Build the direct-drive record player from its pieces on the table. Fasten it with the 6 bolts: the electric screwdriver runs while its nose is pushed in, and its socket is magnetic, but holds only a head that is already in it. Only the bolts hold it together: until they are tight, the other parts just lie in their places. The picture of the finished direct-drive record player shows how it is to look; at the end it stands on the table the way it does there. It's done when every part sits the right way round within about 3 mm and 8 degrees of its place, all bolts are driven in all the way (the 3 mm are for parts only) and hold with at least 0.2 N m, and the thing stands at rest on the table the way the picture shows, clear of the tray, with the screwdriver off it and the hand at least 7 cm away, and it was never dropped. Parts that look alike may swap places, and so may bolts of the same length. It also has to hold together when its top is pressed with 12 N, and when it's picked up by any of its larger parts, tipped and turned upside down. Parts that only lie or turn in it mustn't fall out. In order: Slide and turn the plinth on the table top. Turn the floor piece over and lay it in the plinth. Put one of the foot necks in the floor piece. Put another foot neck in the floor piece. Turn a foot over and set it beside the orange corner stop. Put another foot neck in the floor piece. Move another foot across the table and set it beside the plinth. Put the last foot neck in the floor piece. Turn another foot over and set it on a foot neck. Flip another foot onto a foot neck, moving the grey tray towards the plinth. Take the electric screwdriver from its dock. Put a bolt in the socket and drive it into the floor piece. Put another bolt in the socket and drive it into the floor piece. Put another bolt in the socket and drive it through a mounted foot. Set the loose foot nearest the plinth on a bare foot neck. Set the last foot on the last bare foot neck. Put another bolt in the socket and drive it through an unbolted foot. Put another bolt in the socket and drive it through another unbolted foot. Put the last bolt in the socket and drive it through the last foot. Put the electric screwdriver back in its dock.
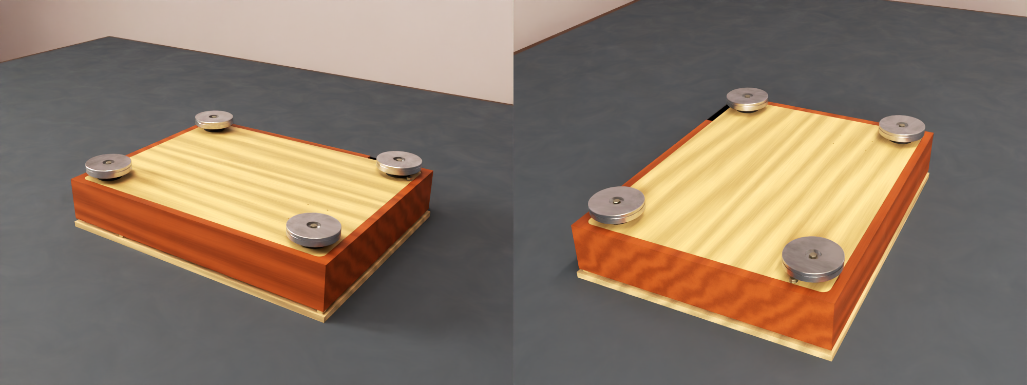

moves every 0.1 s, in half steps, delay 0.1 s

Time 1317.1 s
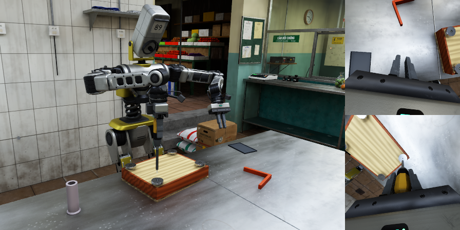C515 R490586494501600500525500403033e425542525 L572609596517587453406500467014e575554693

hold
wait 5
R500500500
R494508499502500499500
R488518496501500497500
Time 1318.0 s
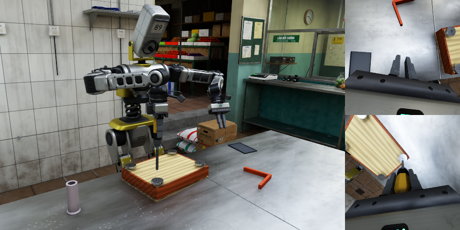C515 R490587494501600500525500403033e425542525 L572609596517587453406500467014e575554693

R485518496501500494500
R488514496
R493506497
R497502499
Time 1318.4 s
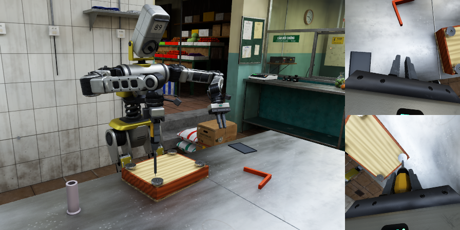C515 R487591493503600501525500403033e421544524 L571609596517587453406500467014e575554693

hold
hold
hold
hold
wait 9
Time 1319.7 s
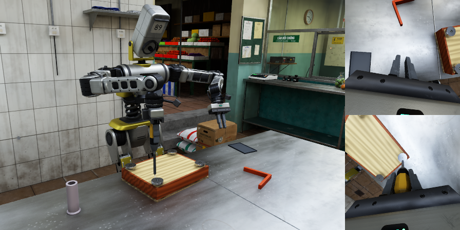C515 R487591493503600501525500403033e421544524 L572609596517587453406500467014e575554693

hold
hold
hold
hold
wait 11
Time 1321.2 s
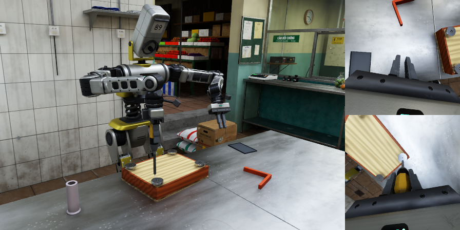C515 R487591493503600501525500403033e421544524 L572609596517587453406500467014e575554693

hold
hold
hold
hold
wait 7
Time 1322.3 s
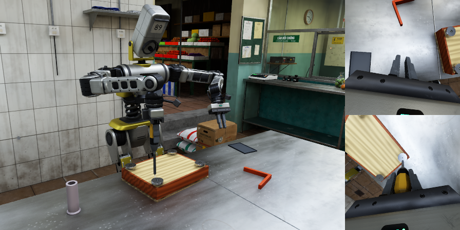C515 R487591493503600501525500403033e421544524 L572609596517587453406500467014e575554693

hold
hold
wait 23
R503498501
R511504502
